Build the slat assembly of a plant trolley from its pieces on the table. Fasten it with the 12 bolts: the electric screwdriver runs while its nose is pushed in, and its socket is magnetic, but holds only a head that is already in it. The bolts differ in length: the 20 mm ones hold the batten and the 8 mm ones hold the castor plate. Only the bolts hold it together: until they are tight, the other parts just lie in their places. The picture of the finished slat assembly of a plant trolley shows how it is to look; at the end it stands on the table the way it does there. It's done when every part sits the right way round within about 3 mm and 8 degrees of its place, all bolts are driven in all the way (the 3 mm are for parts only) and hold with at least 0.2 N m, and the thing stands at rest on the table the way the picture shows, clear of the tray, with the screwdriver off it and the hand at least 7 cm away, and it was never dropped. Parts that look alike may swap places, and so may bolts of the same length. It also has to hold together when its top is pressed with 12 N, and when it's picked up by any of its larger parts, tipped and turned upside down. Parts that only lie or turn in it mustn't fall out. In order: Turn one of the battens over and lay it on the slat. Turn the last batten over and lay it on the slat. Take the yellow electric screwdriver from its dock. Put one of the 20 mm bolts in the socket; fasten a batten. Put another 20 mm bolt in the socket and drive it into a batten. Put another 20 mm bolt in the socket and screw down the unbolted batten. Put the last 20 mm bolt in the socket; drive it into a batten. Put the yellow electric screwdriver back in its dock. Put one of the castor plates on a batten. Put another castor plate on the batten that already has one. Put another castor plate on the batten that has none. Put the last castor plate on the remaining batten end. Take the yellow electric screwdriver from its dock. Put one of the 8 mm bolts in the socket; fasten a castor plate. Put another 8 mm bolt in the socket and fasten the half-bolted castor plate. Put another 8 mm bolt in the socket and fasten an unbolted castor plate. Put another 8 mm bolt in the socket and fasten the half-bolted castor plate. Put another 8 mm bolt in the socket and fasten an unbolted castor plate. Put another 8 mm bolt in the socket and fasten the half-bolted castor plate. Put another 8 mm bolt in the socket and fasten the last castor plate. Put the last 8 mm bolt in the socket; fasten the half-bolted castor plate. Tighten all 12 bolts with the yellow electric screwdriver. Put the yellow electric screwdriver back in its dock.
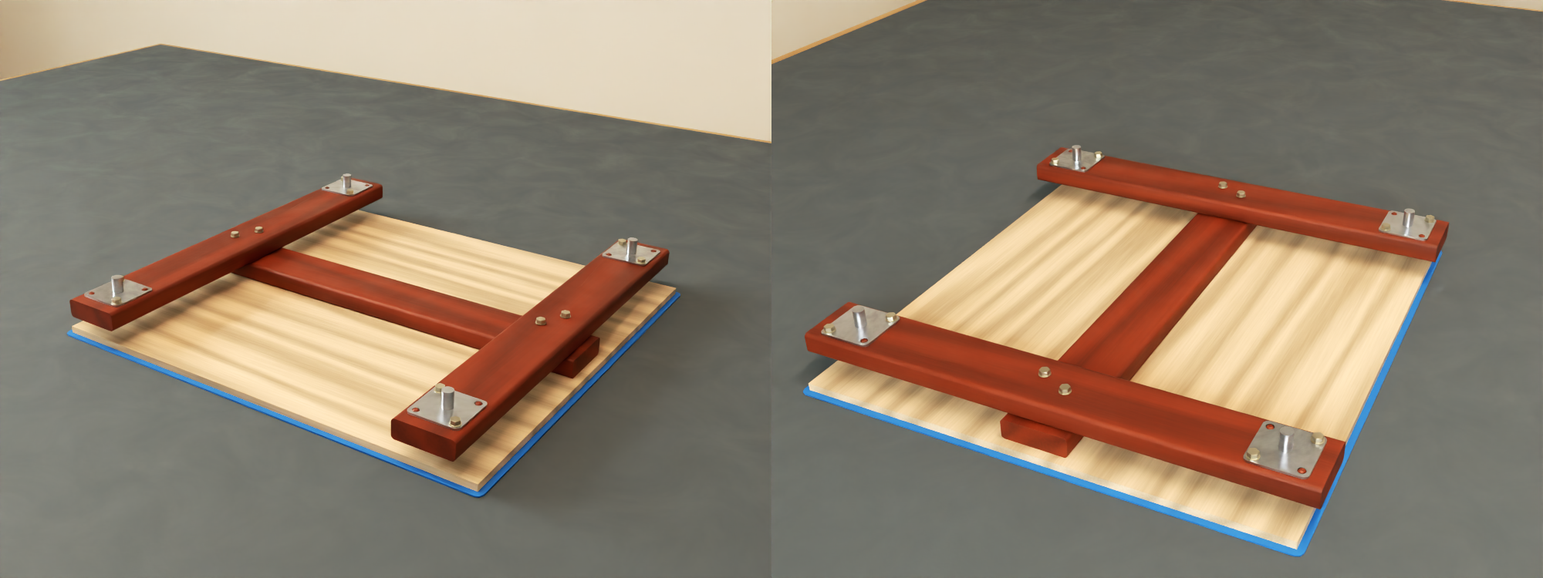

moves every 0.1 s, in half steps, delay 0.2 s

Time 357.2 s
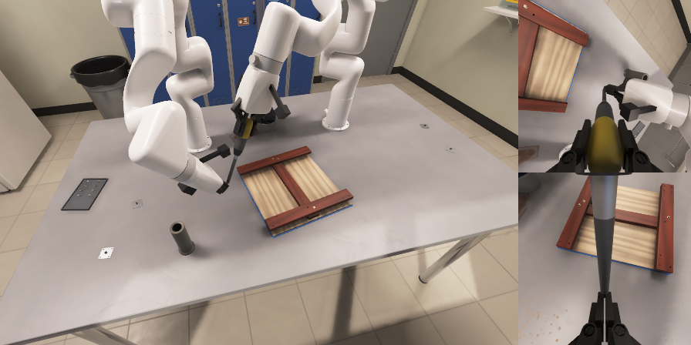C545 R471634369544583534561500420002e438526439 L490593384466590473441457431034e579526478

L498498499524436517500
L500498500524436517500
L500498500522436517500
L500500500519448514500
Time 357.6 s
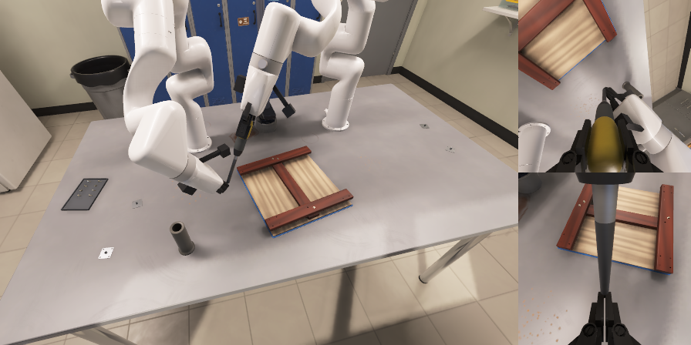C545 R471633370544583534561500420002e438526439 L489593383466590474486468406034e579526478

L498500499512468509500
L499500498507484506500
L498500499500498500500
L498500501498504499500
